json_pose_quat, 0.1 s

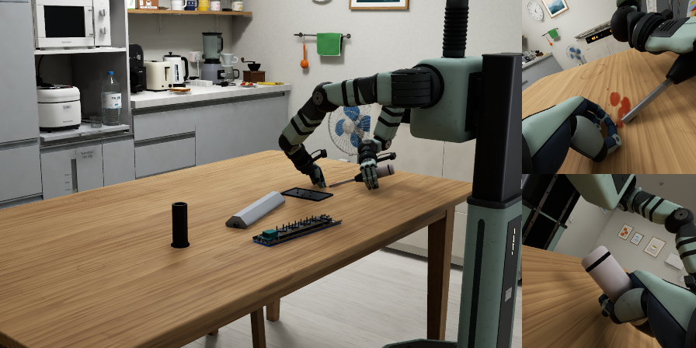R 338 -90 782, -49 32 -81, -23 85 48, 0, tips 13 41 100, 18 43 103, 4 30 98, -9 37 99. L 510 -34 757, -40 -22 -89, -49 87 0, 0, tips 15 -33 90, 16 -44 91, 6 -38 53, -9 -36 47. Base. Camera -771 1829 1326, 63 -75 -23, -76 -65 1
{"right": {"position": [0.338, -0.090, 0.782], "rotation": [0.220, 0.175, -0.936, -0.213], "gripper": 0.000, "thumb": [0.013, 0.041, 0.100], "index": [0.018, 0.043, 0.103], "middle": [0.004, 0.030, 0.098], "ring": [-0.009, 0.037, 0.099]}, "left": {"position": [0.510, -0.034, 0.757], "rotation": [0.229, 0.244, -0.940, 0.060], "gripper": 0.000, "thumb": [0.015, -0.033, 0.090], "index": [0.016, -0.044, 0.091], "middle": [0.006, -0.038, 0.053], "ring": [-0.009, -0.036, 0.047]}, "base": [0.000, 0.000, 0.000]}

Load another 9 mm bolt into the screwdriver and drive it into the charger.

{"right": {"position": [0.344, -0.088, 0.782], "rotation": [0.221, 0.174, -0.936, -0.212], "thumb": [0.022, 0.064, 0.086], "index": [0.016, 0.020, 0.087], "middle": [0.004, 0.028, 0.096], "ring": [-0.009, 0.035, 0.098]}, "left": {"position": [0.510, -0.034, 0.755], "thumb": [0.016, -0.037, 0.089], "index": [0.017, -0.041, 0.089], "ring": [-0.009, -0.035, 0.048]}}
